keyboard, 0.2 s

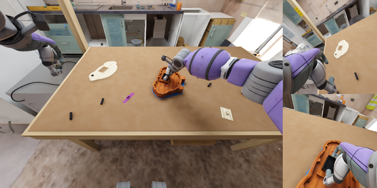R 163 436 519, -28 96 -1, 37 12 92, 27, tips 16 19 107, 16 78 108, 6 44 64, -10 42 57. L -290 211 298, 0 100 0, 35 0 -94, 30, tips 16 -15 107, 16 -78 108, 6 -44 74, -10 -40 66. Base. Head 0 50. Camera 1244, 0 77 64, 100 0 0

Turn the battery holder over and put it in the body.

R> f2 w1 x15 L> x1
